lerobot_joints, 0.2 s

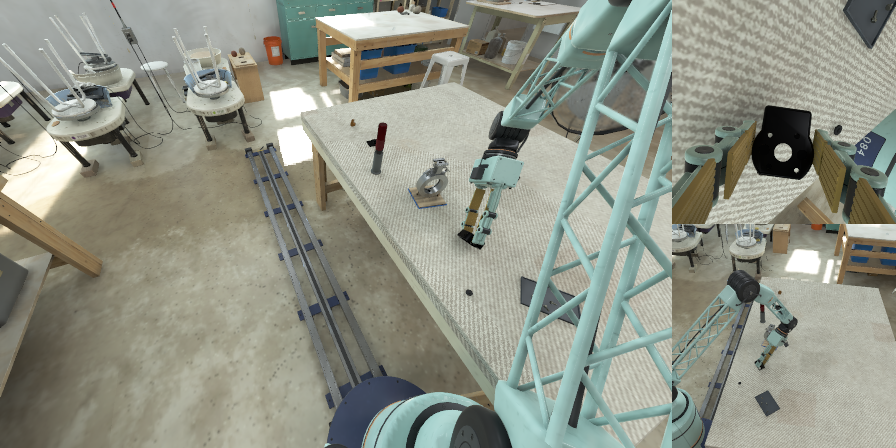R joints 10 48 98 -2 76 74, 608 -116 64, -66 9 -75, -75 -16 64, 61. Torso joints 10. Base. Head 12 50. Camera 56 226 675, 63 13 -77, 21 -98 0
{"j1.pos": 10.3, "j2.pos": 47.8, "j3.pos": 98.1, "j4.pos": -1.7, "j5.pos": 75.6, "j6.pos": 73.6, "grip.pos": 34, "t1.pos": 10.1, "forward.pos": 0.0, "left.pos": 0.0, "turn_left.pos": 0.0, "pan.pos": 12.0, "tilt.pos": 50.1}

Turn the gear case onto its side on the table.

{"j1.pos": 14.4, "j2.pos": 49.3, "j3.pos": 96.5, "j4.pos": 4.5, "j5.pos": 78.7, "j6.pos": 67.9, "grip.pos": 29, "t1.pos": 10.2, "forward.pos": 0.0, "left.pos": 0.0, "turn_left.pos": 0.0, "pan.pos": 12.0, "tilt.pos": 50.1}
